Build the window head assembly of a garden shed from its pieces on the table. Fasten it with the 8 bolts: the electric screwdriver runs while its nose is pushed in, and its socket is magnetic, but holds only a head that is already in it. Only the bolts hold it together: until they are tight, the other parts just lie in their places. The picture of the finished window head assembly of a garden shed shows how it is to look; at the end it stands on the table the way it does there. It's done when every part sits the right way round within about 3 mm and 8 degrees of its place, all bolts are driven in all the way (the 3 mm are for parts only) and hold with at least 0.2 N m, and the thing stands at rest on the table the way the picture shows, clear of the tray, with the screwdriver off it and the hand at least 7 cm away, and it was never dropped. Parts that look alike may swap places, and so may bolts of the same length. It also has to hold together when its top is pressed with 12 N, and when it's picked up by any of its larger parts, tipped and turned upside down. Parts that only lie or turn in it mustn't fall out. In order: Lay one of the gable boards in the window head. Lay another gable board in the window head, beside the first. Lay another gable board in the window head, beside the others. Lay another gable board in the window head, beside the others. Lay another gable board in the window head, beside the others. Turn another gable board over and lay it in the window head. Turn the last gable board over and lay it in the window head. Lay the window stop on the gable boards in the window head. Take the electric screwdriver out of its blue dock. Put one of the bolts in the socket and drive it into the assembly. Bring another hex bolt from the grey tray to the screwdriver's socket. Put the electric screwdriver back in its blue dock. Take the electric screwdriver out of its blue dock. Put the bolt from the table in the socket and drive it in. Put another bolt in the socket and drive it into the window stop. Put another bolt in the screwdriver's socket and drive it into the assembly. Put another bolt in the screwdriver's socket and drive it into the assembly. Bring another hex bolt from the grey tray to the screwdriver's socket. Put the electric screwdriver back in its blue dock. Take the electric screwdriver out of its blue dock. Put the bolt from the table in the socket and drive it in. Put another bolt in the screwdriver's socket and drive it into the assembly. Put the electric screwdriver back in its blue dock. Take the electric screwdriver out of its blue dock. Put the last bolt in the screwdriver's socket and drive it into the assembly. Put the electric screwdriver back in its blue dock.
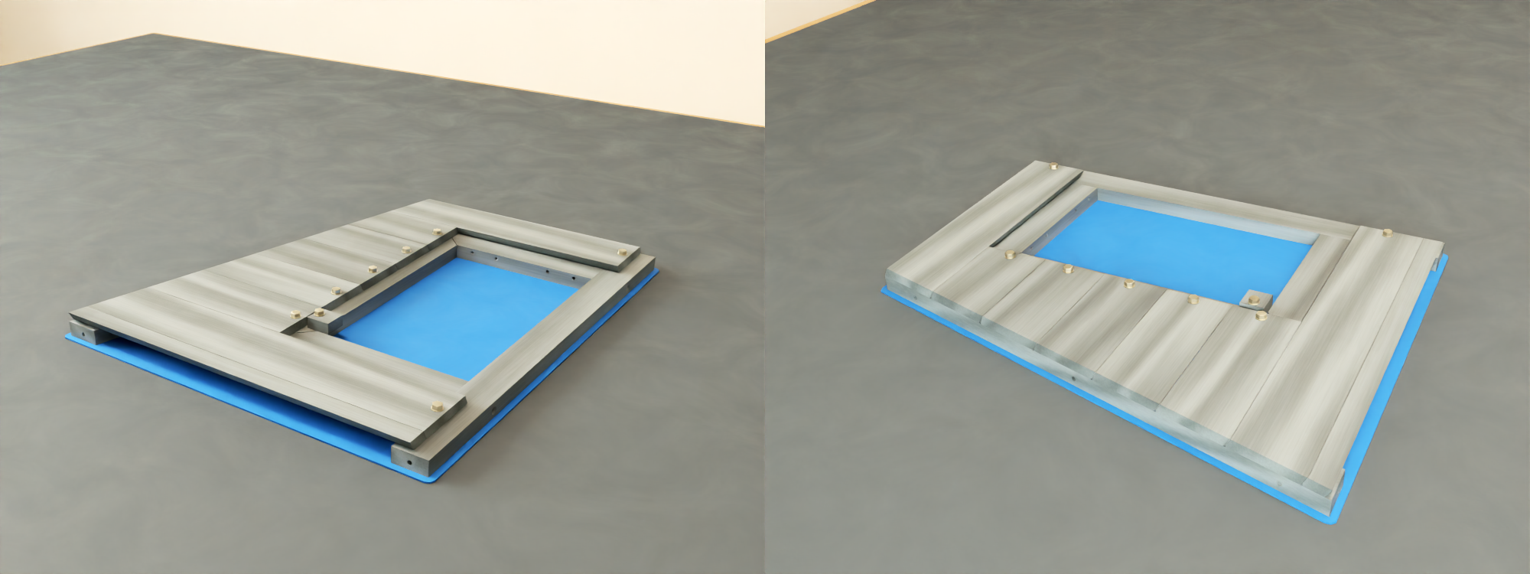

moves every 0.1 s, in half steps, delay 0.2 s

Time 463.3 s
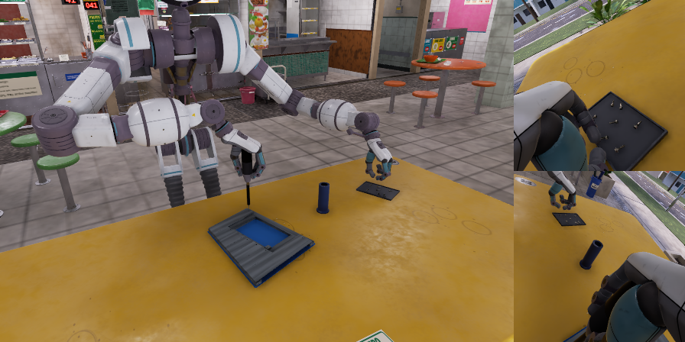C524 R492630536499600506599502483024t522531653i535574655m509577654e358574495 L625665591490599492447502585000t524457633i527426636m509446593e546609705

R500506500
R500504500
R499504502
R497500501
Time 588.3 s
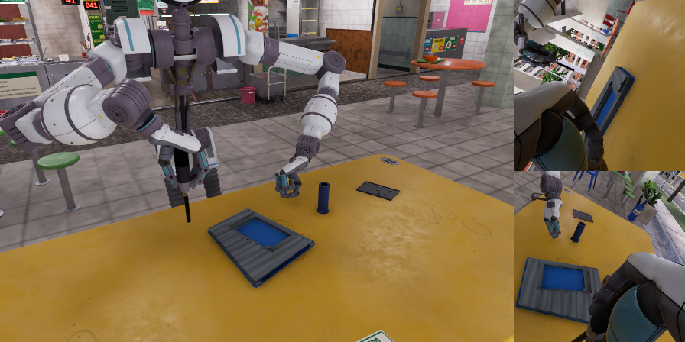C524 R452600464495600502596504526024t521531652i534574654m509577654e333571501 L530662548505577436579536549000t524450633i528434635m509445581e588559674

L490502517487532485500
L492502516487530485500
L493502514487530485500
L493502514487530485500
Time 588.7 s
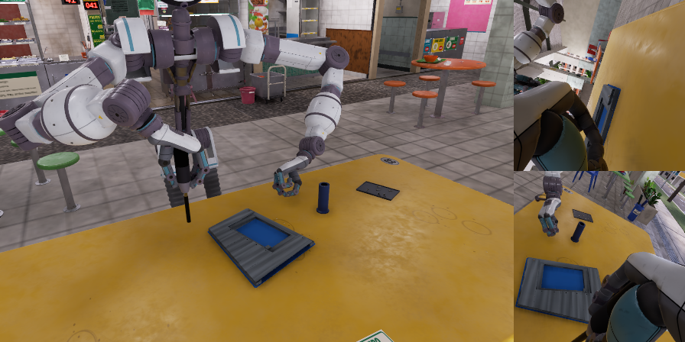C524 R452600464495600502596504526024t521531652i534574654m509577654e333571501 L527662551498570428592530526000t524450633i528434635m509445581e590554670

L491500514488532483500
L491500514488532483500
L491500514487530485500
L491500514487530485500
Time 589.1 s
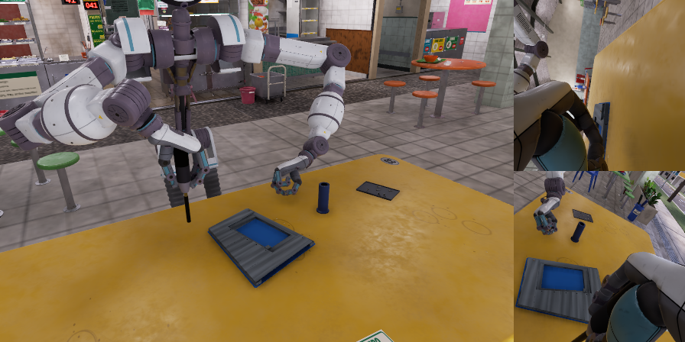C524 R452600464495600502596504526024t521531652i534574654m509577654e333571501 L526662554489563423598519501000t524450633i528434635m509445581e591552668

L493498510487530485500
L495498511489528486500
L496498509490524489500
L495498506494518490500
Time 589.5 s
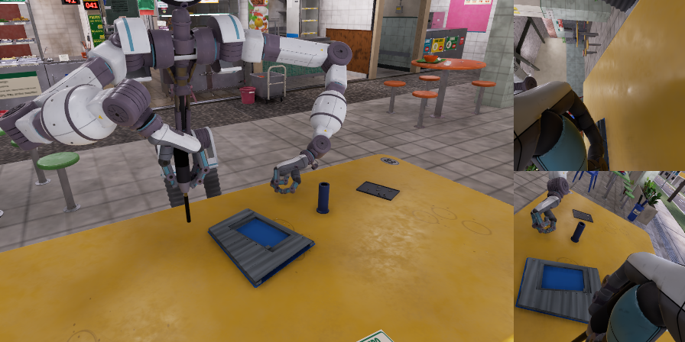C524 R452600464496600502596504526024t521531652i534574654m509577654e333571502 L524662557477556421597506476000t524450633i528434635m509445581e591550665

L496498503496512494500
hold
hold
hold
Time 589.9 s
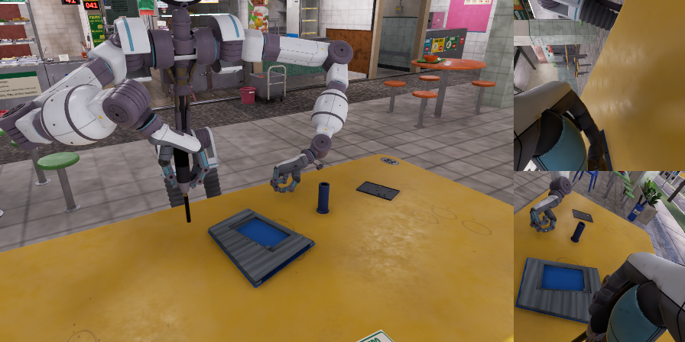C524 R452600464496600502596504526024t521531652i534574654m509577654e333571502 L523661558472554421594500467000t524450633i528434635m509445581e591549664

hold
hold
L500500500498500499500
hold
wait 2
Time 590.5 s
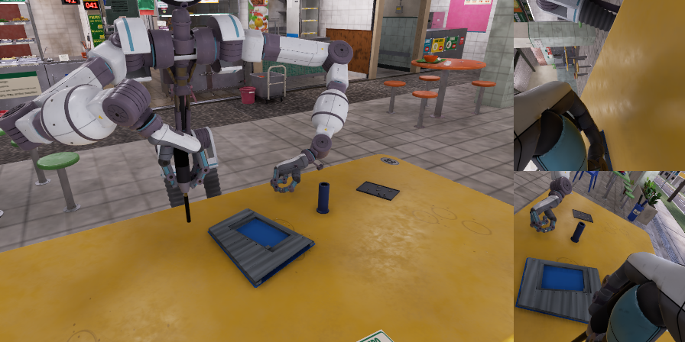C524 R452600464496600502596504526024t521531652i534574654m508577654e333571502 L523661558472554421594500467000t524450633i528434635m509445581e591549664

hold
hold
hold
hold
hold
hold
hold
hold
Rm499481490
hold
Rt502529491
hold
hold
hold
hold
hold
Li500502499
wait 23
Ri497483493
hold
hold
R503498504
R508498511501498498500
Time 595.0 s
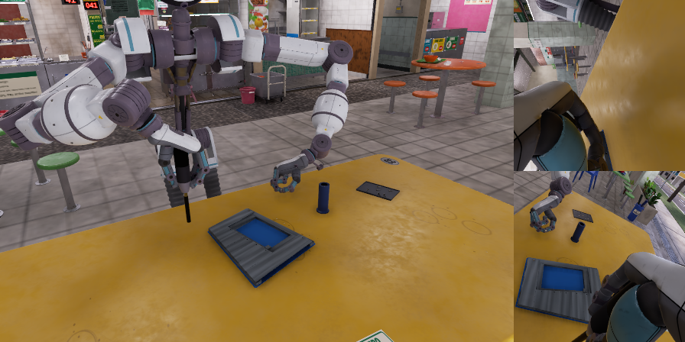C524 R452600464496600502596504526024t520531652i534574654m508577654e333571502 L523661558472554421594500467000t524450633i528434635m509445581e591549664

R518500524502492496500
R529502536503486495500e515506496
R544506556505482494500
R555508570506478492500
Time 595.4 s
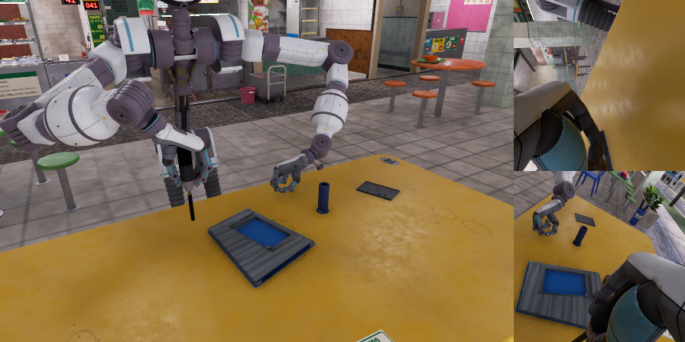C524 R456601469498600503595501532024t520531652i534574654m508577654e335572501 L523661558472554421594500467000t524450633i528434635m509445581e591549664

R560510579506474492500 Lt500496498
R560506579506474492500
R560506579508476493500
R561506577506476492500e553524496 Lt501497498
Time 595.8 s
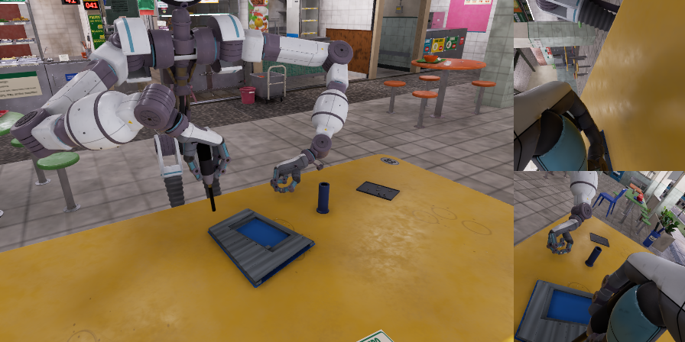C524 R470603488503600508586493550024t520531652i534574654m508577654e344578500 L523661558472554421594500467000t524449633i528434635m509445581e591549664

R563504576506476492500
R564500575507474490500
R565504577507474490500
R565504577506476492500e566524500
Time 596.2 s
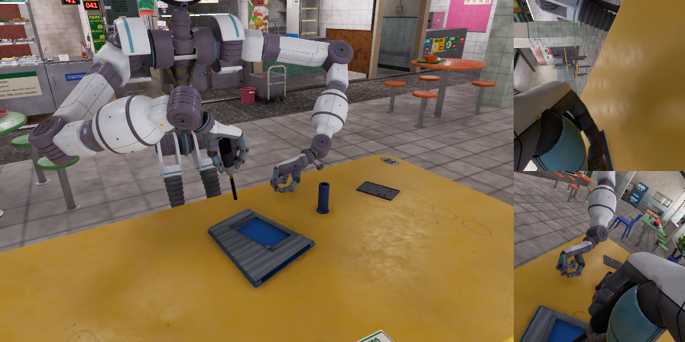C524 R482604502507599513576486563024t520531652i534574654m508577654e356584500 L523661558472554421594500467000t524450633i528434635m509445581e591549664

R562506580506476492500
R558506578507476490500
R558510578507474490500
R559512576507472490500e575522513
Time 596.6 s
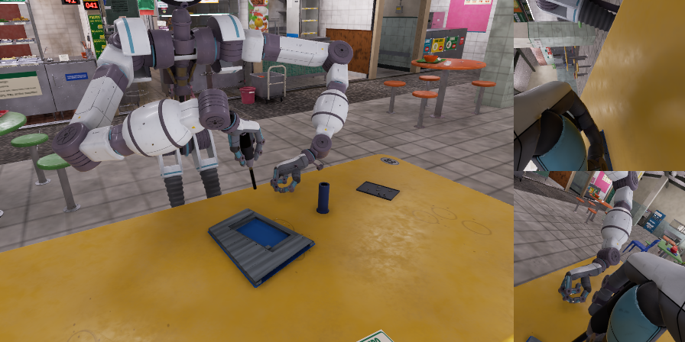C524 R496606520511597520562478575024t520531652i534574654m508577654e371590501 L523661558472554421594500467000t524450633i528434635m509445581e591549664

R558518574507472490500
R555524570507472490500
R546532562507474490500
R535534548506478492500
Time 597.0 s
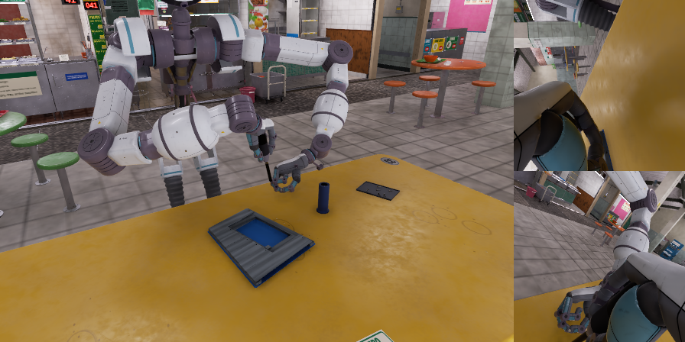C524 R509611536513595527543470585024t520531652i534573654m508577654e388596505 L523661558472554421594500467000t524450633i528434635m509445581e591549664

R520532532504486495500t503529492
R510526520501494498500
R504518511
R502510505
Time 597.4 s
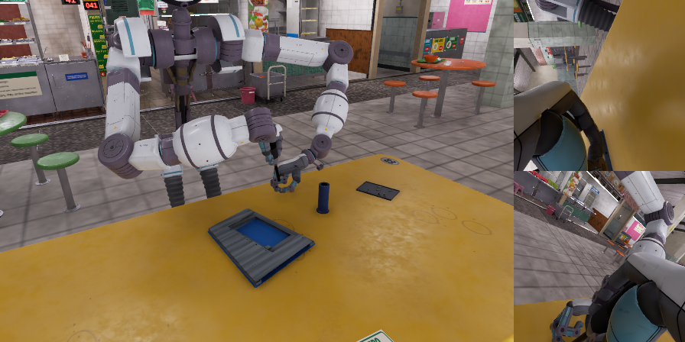C524 R514618544513594532531465588024t520530653i534573654m508577654e395601509 L523661558472554421594500467000t524450633i528434635m509445581e591549664

hold
hold
hold
hold
hold
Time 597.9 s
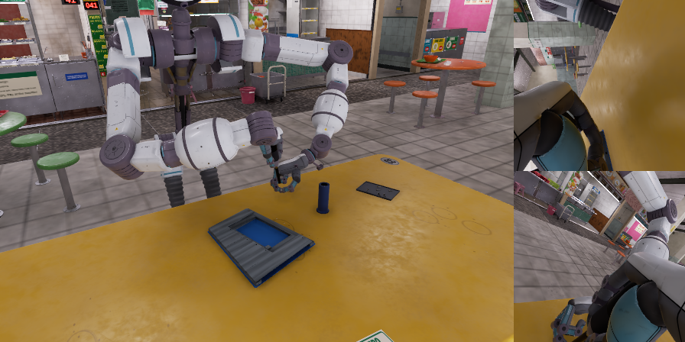C524 R515619545513594532531466589024t520530653i534573654m508577654e396601510 L523661558472554421594500467000t524450633i528434635m509445581e591549664

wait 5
R500504500t503530491
R501510503e498500499
R504520506
R505524509
R504526511
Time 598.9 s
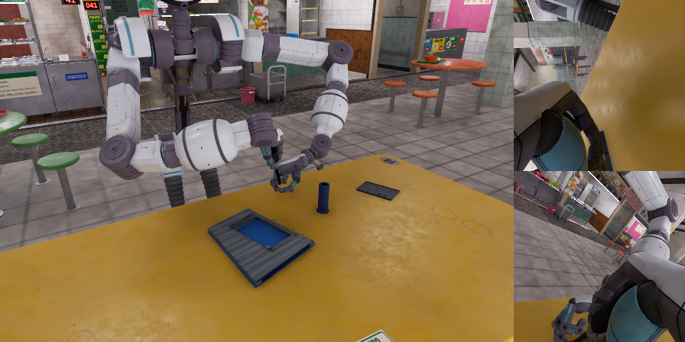C524 R515622546513594532531466589024t520530653i534573654m508577654e395602510 L523661558472554421594500467000t524450633i528434635m509445581e591549664

R503520508
R501516507
R502512505
R503506504 L499498502
